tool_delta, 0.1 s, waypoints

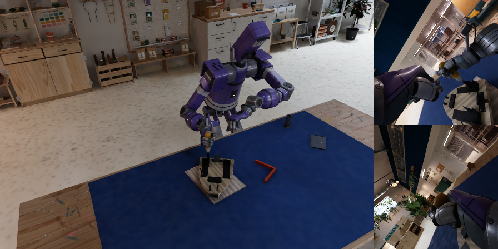R 118 862 1145, 70 -5 -71, -71 -3 -70, 0, tips 36 63 103, 20 36 70, 6 34 69, -9 32 63. L 205 848 1196, -22 87 -44, 82 41 39, 0, tips 35 -65 102, 21 -42 64, 5 -40 64, -10 -38 58. Base. Camera 1104, -3 54 84, 100 5 0

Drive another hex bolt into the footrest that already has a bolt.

R495500500500500499500t499503499i501508488m499510492r500509490 L500500500500500500500t500499500i500500501m500500500r500500501 B500500500
